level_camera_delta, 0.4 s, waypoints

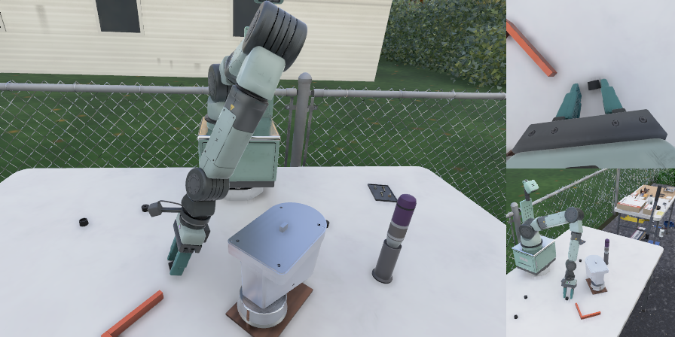R -168 525 512, -36 92 -13, -36 -1 93, 38. Camera 551, 2 45 89, 100 -4 0

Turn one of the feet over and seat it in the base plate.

R489494495520500448500
